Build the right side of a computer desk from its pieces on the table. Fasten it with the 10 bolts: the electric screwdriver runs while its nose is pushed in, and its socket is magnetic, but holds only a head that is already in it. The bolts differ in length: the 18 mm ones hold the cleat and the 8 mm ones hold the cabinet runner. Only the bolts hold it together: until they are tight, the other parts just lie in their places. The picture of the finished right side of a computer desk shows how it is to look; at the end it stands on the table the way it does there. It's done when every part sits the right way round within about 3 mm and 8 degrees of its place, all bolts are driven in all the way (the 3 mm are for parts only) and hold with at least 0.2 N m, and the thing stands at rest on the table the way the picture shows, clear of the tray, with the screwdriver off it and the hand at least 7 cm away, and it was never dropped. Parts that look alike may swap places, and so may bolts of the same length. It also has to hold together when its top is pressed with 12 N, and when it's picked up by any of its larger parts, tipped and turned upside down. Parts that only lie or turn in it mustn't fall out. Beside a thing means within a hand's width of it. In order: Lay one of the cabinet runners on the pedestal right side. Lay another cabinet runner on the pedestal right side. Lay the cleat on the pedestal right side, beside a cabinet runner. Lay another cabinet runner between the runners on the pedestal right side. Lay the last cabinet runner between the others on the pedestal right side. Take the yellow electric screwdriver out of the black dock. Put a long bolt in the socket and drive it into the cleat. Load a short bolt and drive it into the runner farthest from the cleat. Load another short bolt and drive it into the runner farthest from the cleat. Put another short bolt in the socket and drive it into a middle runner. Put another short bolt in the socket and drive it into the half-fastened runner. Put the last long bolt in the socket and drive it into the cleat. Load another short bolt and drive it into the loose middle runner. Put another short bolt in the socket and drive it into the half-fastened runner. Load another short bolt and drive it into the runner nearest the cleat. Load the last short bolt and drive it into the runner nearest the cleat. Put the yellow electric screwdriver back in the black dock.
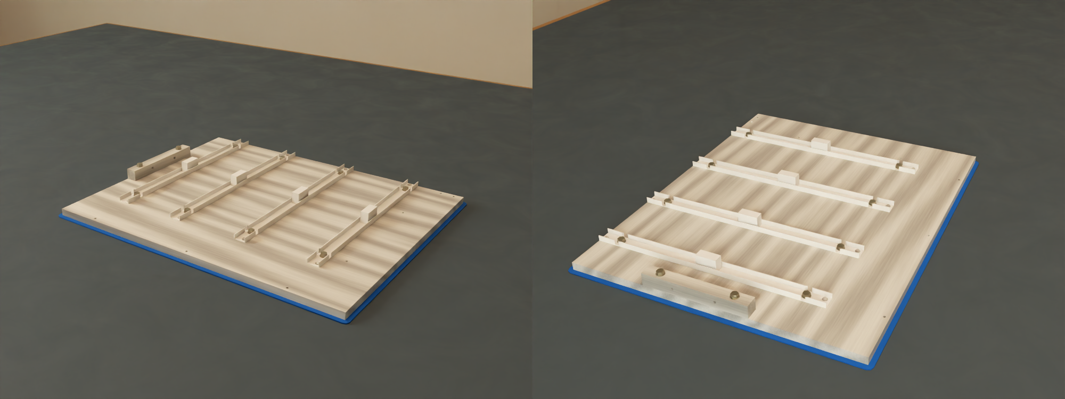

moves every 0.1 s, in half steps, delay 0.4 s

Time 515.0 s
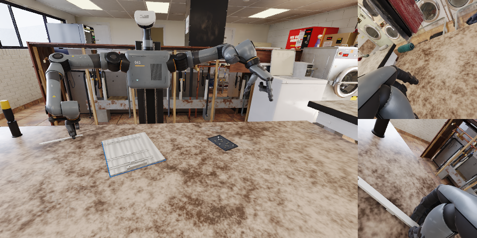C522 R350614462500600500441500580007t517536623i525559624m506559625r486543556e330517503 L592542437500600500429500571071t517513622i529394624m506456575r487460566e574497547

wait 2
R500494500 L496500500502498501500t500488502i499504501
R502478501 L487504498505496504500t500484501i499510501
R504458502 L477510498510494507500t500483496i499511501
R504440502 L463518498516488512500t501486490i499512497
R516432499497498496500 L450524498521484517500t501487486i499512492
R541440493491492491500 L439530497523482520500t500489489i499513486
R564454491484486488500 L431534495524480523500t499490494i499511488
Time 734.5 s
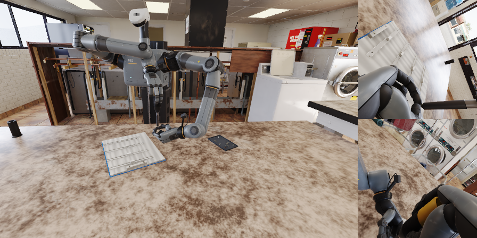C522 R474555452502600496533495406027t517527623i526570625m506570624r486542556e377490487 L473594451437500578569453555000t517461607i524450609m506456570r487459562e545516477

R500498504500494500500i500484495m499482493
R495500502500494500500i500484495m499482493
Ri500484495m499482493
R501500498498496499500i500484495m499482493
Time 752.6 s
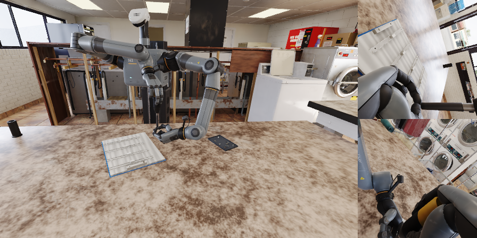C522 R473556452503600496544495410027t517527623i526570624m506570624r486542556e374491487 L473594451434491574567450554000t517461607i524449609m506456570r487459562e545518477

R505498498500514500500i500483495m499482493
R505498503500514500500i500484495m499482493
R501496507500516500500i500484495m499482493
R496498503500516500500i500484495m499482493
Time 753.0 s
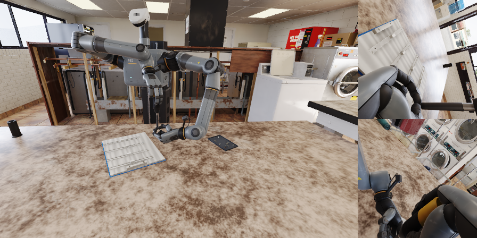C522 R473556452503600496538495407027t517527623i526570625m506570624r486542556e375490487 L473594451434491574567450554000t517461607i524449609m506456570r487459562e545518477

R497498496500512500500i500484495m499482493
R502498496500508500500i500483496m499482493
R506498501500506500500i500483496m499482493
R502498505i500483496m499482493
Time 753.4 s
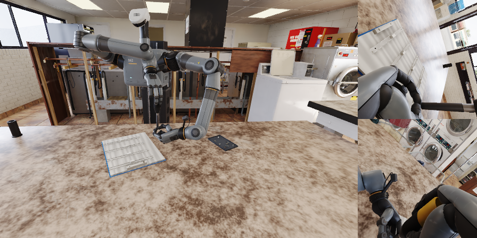C522 R474556453502600496528495404027t517527623i526570624m506570624r486542556e378489487 L473593451434491574568450554000t517461607i524449609m506456570r487459562e545518477

R496498505500498500500i500483495m499482493
R493498501500494500500i500483495m499482493
R495498497500490500500i500483495m499482493
R499500497500488500500i500483495m499482493
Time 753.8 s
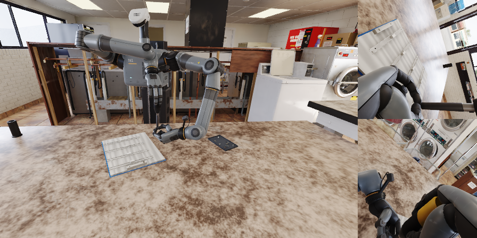C522 R474556452502600496522495403027t517527623i526570625m506570624r486542556e380489487 L473594451434491574568450554000t517461607i524449609m506456570r487459562e545518477

R501500503500486500500t504533486i500483495m499482493
R500500504500488500500i500483495m499482493
Ri500484495m499482493
R497496501i500484495m499482493
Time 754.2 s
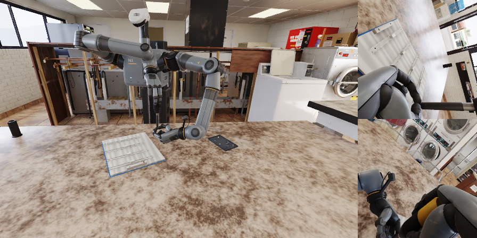C522 R473556452502600496529495404027t517527623i526570625m506570624r486542556e378489487 L473594451434491574567450554000t517461607i524449609m506456570r487459562e545518477

R499492502i500484495m499482493
R500488500i500483496m499482493
R500486500i500483496m499482493
R500484500i500483496m499482493
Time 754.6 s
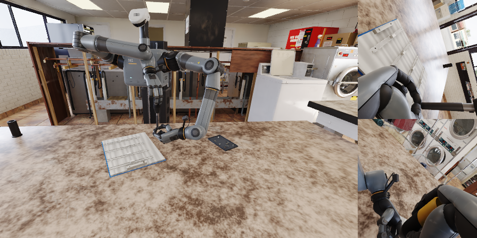C522 R473556453503600496534495406027t517527623i526570624m506570624r486542556e377490487 L473594451434491574568450554000t517461607i524449609m506456570r487459562e545518477

R498484499i500483495m499482493 Lt500499499
R498488495i500483495m499482493 Li500501500
R498492495i500483495m499482493
R499496497i500483495m499482492 Lt500499500
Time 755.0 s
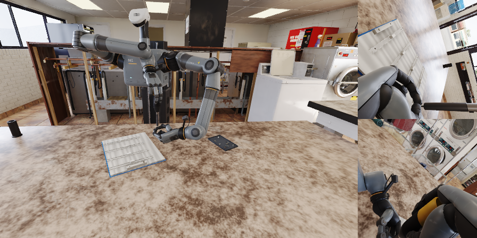C522 R473554452503600496534495406027t517527623i526570625m506570624r486542556e376489487 L473593451434491574568450554000t518461607i524451608m506456570r487459562e545518477

R498496499i500483495m499482492
Ri500483495m499482493
Ri500483495m499482493
Ri500484495m499482493 Lt500498499
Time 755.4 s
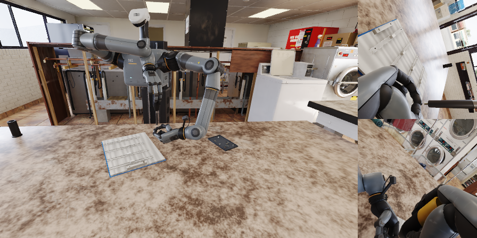C522 R473553451502600496534495406027t517527623i526570625m506570624r486542556e376488488 L473594451434491574568450554000t518461607i524451608m506456570r487459562e545518477

Ri500484495m499482493
Ri500483495m499482493
Ri500483495m499482493
Ri500483496m499482493
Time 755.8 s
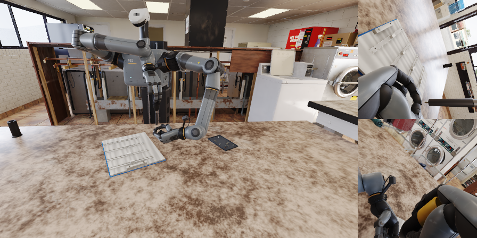C522 R473553451503600496534495406027t517527623i526570625m506570624r486542556e376488488 L473593451434491574568450554000t517460607i524451608m506456570r487459562e545518477

Ri500484496m499482493
Ri500483495m499482493
Ri500483495m499482493
Ri500483495m499482493
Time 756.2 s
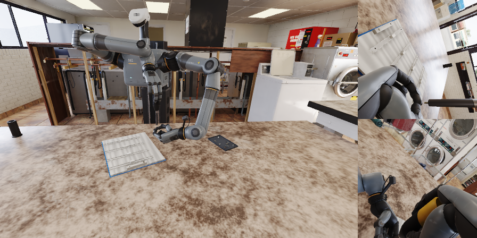C522 R473553451503600496534495406027t517527623i526570624m506570624r486542556e376488488 L473593451434491574568450554000t517460607i524451608m506456570r487459562e545518477

Ri500483495m499482492
Ri500483495m499482492
Ri500483495m499482493
Ri500483495m499482493
Ri500483495m499482493
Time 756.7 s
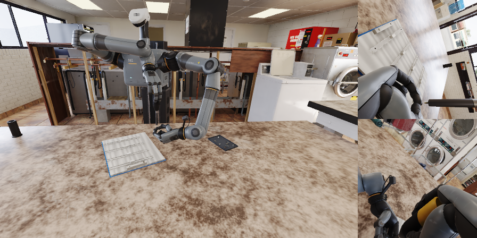C522 R473553451503600496534495406027t517527623i526570625m506570624r486542556e376488488 L473593451434491574568450554000t517460607i524451608m506456570r487459562e545518477

Ri500483495m499482493
Ri500483495m499482493
Ri500483495m499482493
Ri500483495m499482493
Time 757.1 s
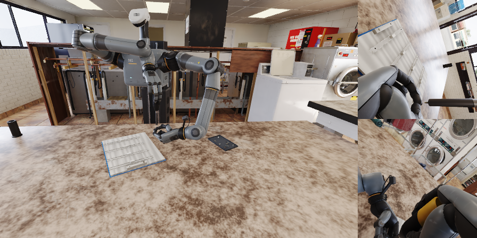C522 R473553451503600496534495406027t517527623i526570625m506570624r486542556e376488488 L473593451434491574568450554000t517460607i524451608m506456570r487459562e545518477

Ri500483495m499482493
Ri500483495m499482493
Ri500483495m499482493
Ri500483495m499482493
Ri500483495m499482493
Ri500483495m499482493
Ri500483495m499482493
Ri500483495m499482493
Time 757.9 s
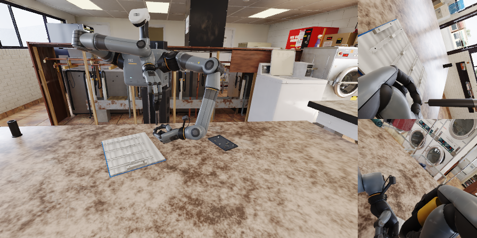C522 R473553451503600496534495406027t517527623i526570625m506570624r486542556e376488488 L473593451434491574568450554000t517460607i524451608m506456570r487459562e545518477

Ri500483495m499482493
Ri500483495m499482493
Rt503533486i500483495m499482493
Ri500483495m499482493
Ri500483496m499482493
Ri500484496m499482493
Ri500484495m499482492
Rt505533487i500483495m499482493
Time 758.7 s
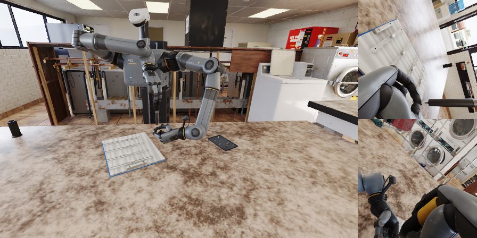C522 R473553451503600496534495406027t516527623i526570625m506570624r486542556e376488488 L473593451434491574568450554000t517460607i524451608m506456570r487459562e545518477

Ri500483495m499482492
Ri500484495m499482492
Ri500484495m499482492
Rt505534486i500484495m499482493
